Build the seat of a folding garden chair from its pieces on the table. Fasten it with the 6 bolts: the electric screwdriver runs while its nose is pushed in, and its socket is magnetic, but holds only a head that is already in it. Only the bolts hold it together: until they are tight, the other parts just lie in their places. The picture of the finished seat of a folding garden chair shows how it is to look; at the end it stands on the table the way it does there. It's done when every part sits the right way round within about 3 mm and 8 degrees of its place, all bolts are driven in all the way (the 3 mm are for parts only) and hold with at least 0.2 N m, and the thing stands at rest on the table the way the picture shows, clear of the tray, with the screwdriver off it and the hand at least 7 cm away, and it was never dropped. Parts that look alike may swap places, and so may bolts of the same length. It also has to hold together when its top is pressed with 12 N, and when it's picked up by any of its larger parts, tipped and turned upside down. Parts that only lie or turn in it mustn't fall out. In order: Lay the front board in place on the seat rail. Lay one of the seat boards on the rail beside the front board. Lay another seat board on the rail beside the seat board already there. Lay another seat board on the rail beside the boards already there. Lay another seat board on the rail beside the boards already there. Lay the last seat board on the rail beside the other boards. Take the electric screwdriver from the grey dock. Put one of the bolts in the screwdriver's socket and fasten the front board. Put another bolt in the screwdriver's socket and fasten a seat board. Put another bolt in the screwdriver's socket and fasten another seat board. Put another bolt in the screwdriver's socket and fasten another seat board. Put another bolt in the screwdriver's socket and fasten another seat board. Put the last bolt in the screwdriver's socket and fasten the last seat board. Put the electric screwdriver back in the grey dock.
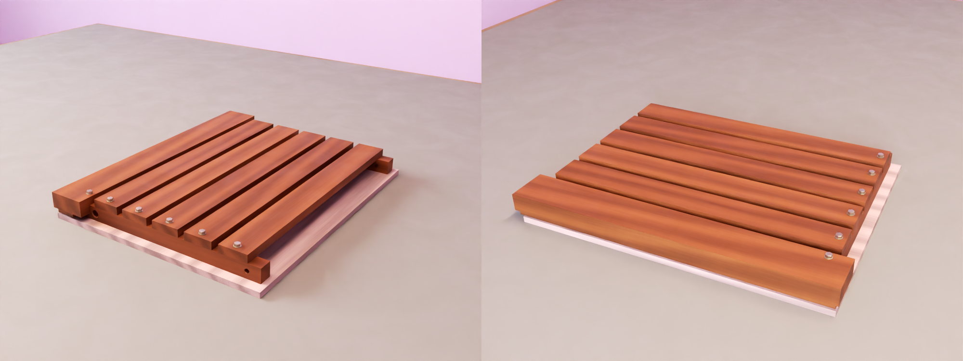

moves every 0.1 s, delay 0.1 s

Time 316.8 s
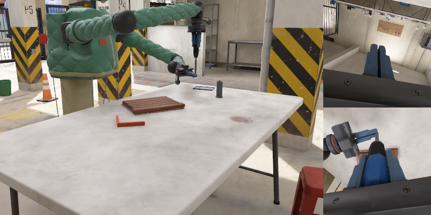C515 R551529706499600500557501418031e453492628 L551572706558514420581499559002e527567875

L500498499
L501498500
L501498502
L499498502
L497498501499500500500
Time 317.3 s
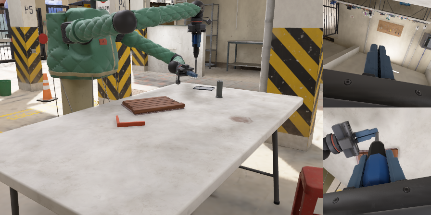C515 R551528706499600500557501418031e453492628 L552572706558514420581499559002e527567875

L496498500
L496497499
L497497498
L497498497
hold
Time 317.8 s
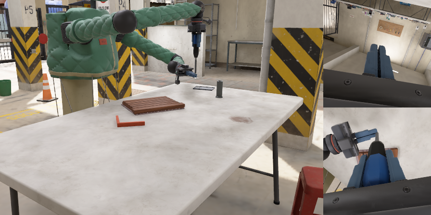C515 R551528706499600500557501418031e453492628 L551572706558514420581500559002e526568875

L499498498
L501498499
L501498499
L501498500
L501498501
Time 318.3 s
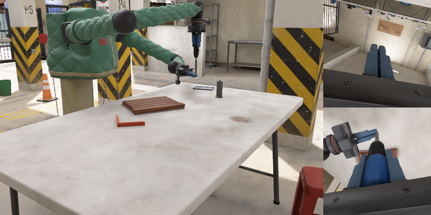C515 R551529706500600500557500418031e453492628 L551572706558514420581500559002e526568875

L500498501
R498498500500498501500 L497498501
R499498499500484501500
R499498499500468500500e504504503
R498498499500459499500
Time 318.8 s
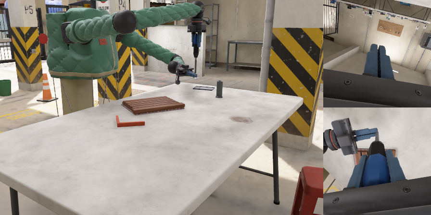C515 R551528706498600500570501428031e453492628 L551572706558514420581500559002e526568875

R498498500500458500500 L498498499
R498498499500458500500
R499498500500457500500 L499498499
R498498499500457500500
R498498500500458500500
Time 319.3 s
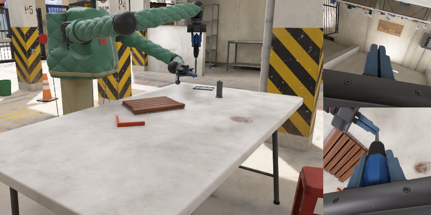C515 R551528705499600499600501498031e453494628 L551572706558514420581500559002e526568875

R498498500500458500500
R498498500500460500500
R498498499500473500500
R498498499500489500500
hold
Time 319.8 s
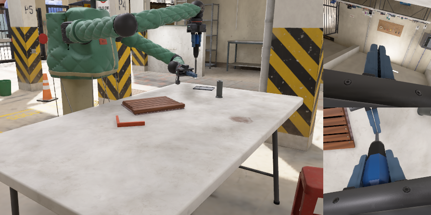C515 R551528705500600498582501557031e454496628 L551572706558514420581500559002e526568875

hold
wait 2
L499499500
L499501500
L499503499
L498504499
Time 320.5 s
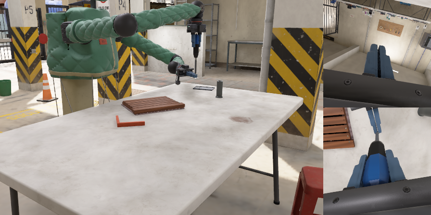C515 R551529705500600498582501557031e454496628 L552573706558514420581500559002e526568875

L498503499
hold
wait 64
L498499500
L498501500
L499503500
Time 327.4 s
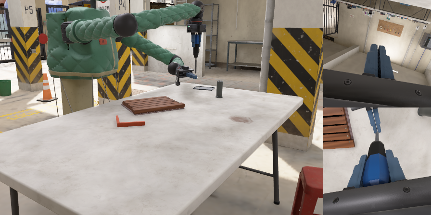C515 R551529705500600498582501557031e454496628 L551574706558514420581500559002e525570875

L499505500e501501497
L498507500
L498506499
L499503499
hold
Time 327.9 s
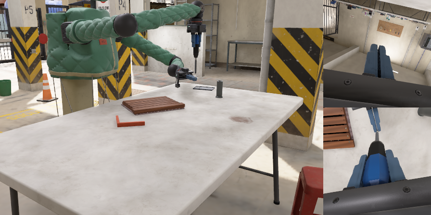C515 R551529705500600498582501557031e454496628 L551578706558514420581500559002e525571875

L499499500
L499499500501500500500
hold
hold
hold
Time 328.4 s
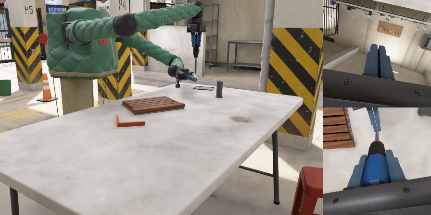C515 R551529705500600498582501557031e454496628 L551578706558514420581499559002e525571875

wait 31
L498497499
L498494499
L498491499
L498488500499500500500
L498487500
L498488499
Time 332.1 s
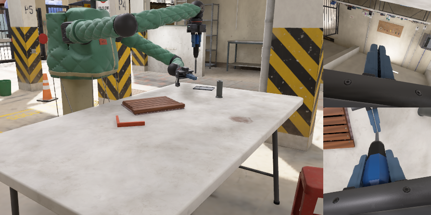C515 R551529705500600498582501557031e454496628 L551576706558514420581500559002e525570875

L498491499
L499494499
L499496499
L499497499
hold
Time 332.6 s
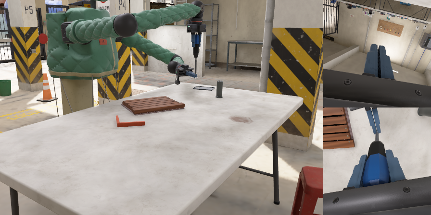C515 R551528705500600498582501557031e454496628 L551572706558514420581500559002e526569875

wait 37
L498497499
hold
L498498499
R499499500501509500500e503501503
R499499500501526500500 L498498500
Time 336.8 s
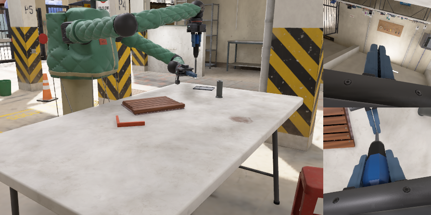C515 R551528705500600498583501556031e454496628 L551572705558514420581500559002e526568875

R499498500500539500500
R499498500500543500500
R499499500500542500500
R499499500501543500500 L498498499499500499500
R499498499501542499500
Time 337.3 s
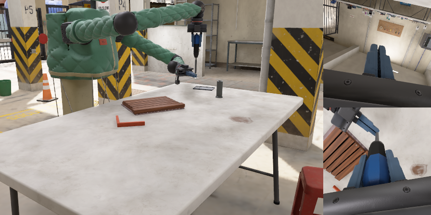C515 R551528705499600499599501489031e454494628 L551572706558514420581500559002e527569875

R499498499500543499500 L499497499
R499498499500543500500
R499499500500543500500e503498503
R499499500500533500500
R498499500500516500500
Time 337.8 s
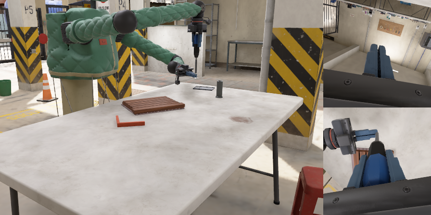C515 R551528706499600500563501422031e453492628 L551572705558513420581500559002e526569875

hold
R498499499
hold
hold
hold
hold
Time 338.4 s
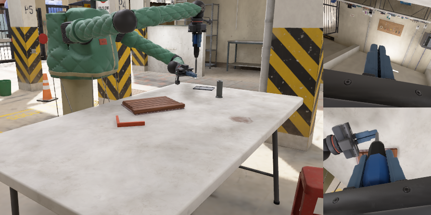C515 R551528706499600500557501418031e453491628 L551572705558513420581500559002e526569875

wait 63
L499497500
L499498501
L500498501
hold
hold
hold
hold
hold
hold
hold
hold
hold
hold
hold
hold
hold
hold
hold
hold
hold
hold
hold
hold
hold
hold
hold
hold
hold
hold
hold
hold
hold
hold
hold
hold
hold
hold
hold
R499498500500498500500
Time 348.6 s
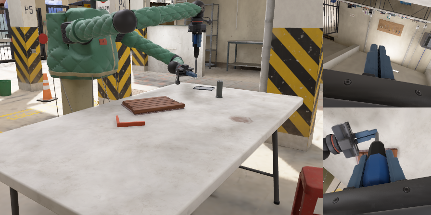C515 R551528706499600500557501418031e453492628 L551572706558513420581500559002e526569875

R499498500500487500500
R498498500500476499500
R498499500500472499500
R498499500500470500500
R498498500500470500500
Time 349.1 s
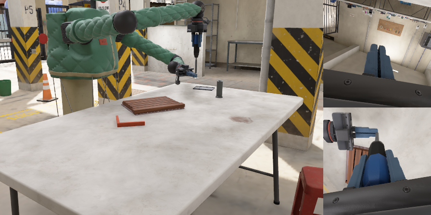C515 R551528706499600500581501442031e453492628 L551572706558513420581500559002e526569875

R498498500500470500500
R497498500501471500500
R497499500501471500500
R498499500500471500500
R498499500500470500500
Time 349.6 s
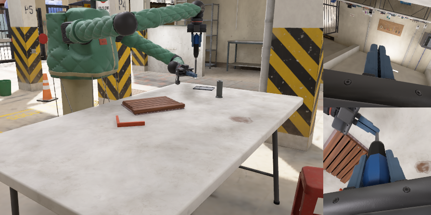C515 R551528705499600499600501493031e454494628 L551572706558513420581500559002e526569875

R498498500500471500500
R498498500501474500500
R498498500501484500500
R498499500500494500500
hold
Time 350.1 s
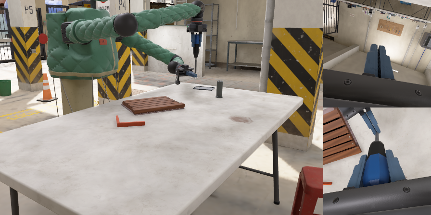C515 R551528705500600499594501534031e454495628 L551572706558513420581500559002e526569875

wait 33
L498497500
hold
L498497501
hold
L497498501
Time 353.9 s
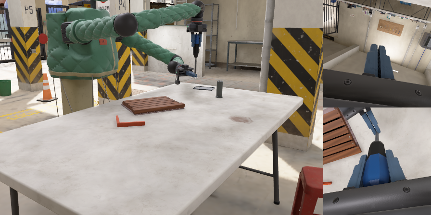C515 R551528706499600499594501534031e454495628 L551572706558513420581500559002e526569875

Le502497497
hold
L499497499
hold
hold
hold
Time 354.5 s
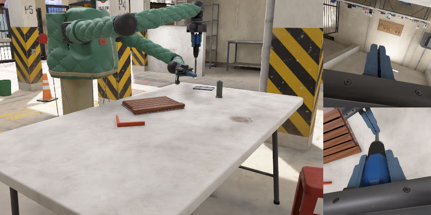C515 R551528705499600498594501534031e454495628 L551572706558513420581500559002e527568875

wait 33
R498498499500506500500
R498498499501518500500e502500502
R498499500501528500500
R499499500500532500500
R499498501500532500500
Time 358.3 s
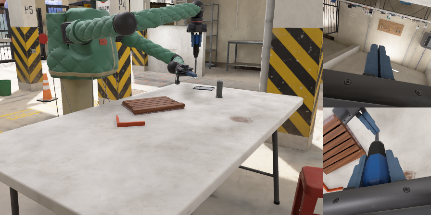C515 R551528705499600499599501511031e453494628 L551572706558513420581500559001e527568875

R499498500500532499500
R498498500500532499500
R498498499501532499500
R499498499501532499500
R499498500500533499500
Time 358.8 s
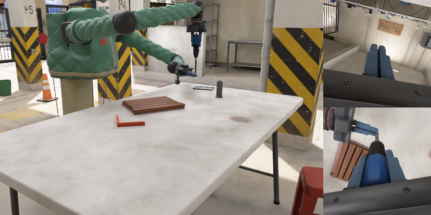C515 R551528706499600499589501454031e453493628 L551572706558513420581500559002e527568875

R499498500500532499500
R499497500500531499500
R499497500500532499500
R499497500500533499500e502498502
R499498499500526498500
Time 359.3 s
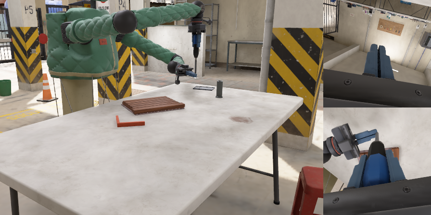C515 R551529706499600500548501412031e453492628 L551572706558513420581500559001e527568875

R499497499500514498500
R499498500500504499500
hold
hold
hold
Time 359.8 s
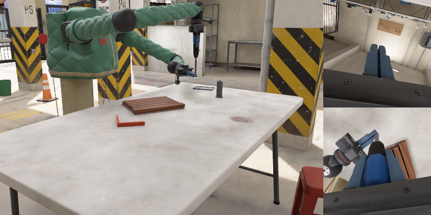C515 R551529706499600500525501403031e453491628 L551572706558513420581500559002e526568875

hold
hold
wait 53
L499499500501500500514
L499499500501500500510
hold
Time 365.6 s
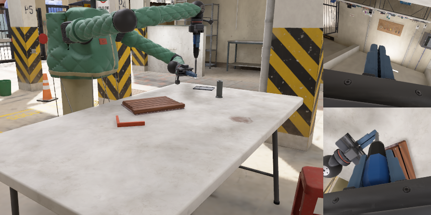C515 R551529706499600500526500403031e453491628 L551572706558514420581500559009e526567875

hold
hold
L497500501
L496502503
L495504507501500500500
R498497499 L495505512502501500500
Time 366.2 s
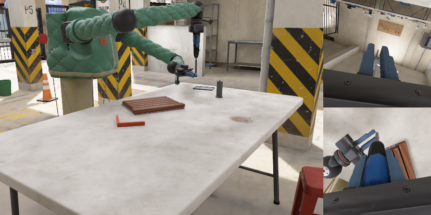C515 R551529706500600500526500403031e453491628 L550573707558514420581500559012e526568876

L496506521506501501500
L498506531510501503500
L503505539515501504500
L508504546519502505500e508444534
L510503550521503505500
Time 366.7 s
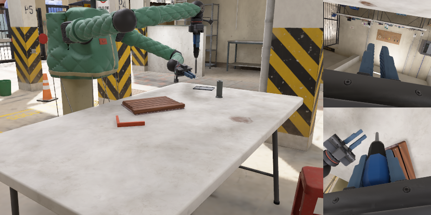C515 R551529706500600500526500403031e453491628 L550576720557527422582494557012e526557888

L509503553522504506500
L510505555523505507500e497441532
R497498499 L510505555523505507500
R493500499 L510507553522506507500
R488503497 L510510554522506508500
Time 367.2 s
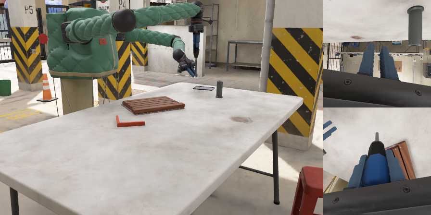C515 R551529706500600500525500403031e452491627 L556579748547560435587483547012e524527908

R481507496 L510511554522506508500e491471517
R474512494 L509511555522507509500
R468516492 L509511554521508509500
R463520490 L509513558521508510500
R462522490 L508514556521508510500
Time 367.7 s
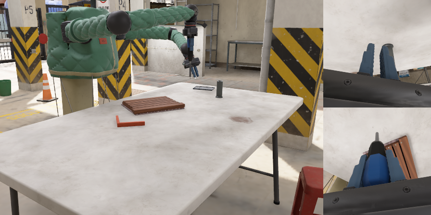C515 R540535704500600500526500403031e445494620 L561585777529586459594482529012e517513920

R462525490 L507515554521508510500e498493502
R463526491 L506516552519508510500
R464526492501500501500 L506517550518508510488
R467529493 L505521543515507509500
R474526494 L504522532512505507500
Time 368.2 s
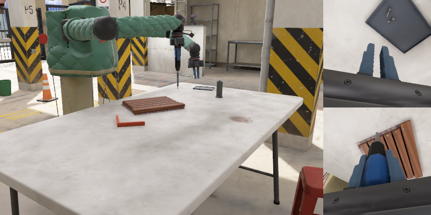C515 R521549699500600501526501403031e431501610 L565594805508599488599493510012e513510925

R482522496 L502523520508503504500
R489517497 L500520510504502502500
R494510498 L499514504
R497505499 L499509501e507502492
L499504499
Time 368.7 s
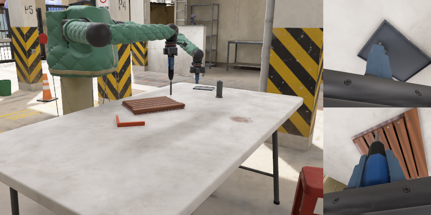C515 R513561697499600501526501403031e425507606 L567605815500600500600500503000e514513924

R499499499
hold
hold
hold
hold
hold
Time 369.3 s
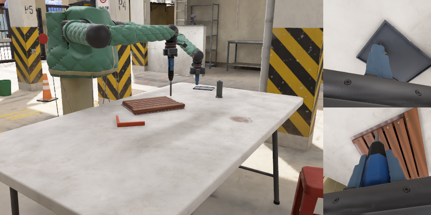C515 R513562697499600501526501403031e425509606 L567607815500600500600500503000e514513923

hold
R499500499
R499502499499500500500
R499504499
R499504500
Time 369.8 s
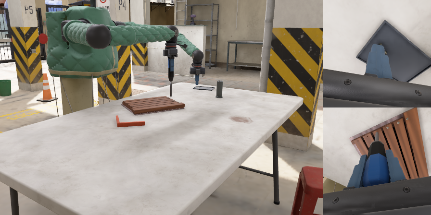C515 R513563697499600500526500403031e425509606 L567607814500600500600500503000e514513923

R499504500
R499503499
R499503499
R499504500
R499505500
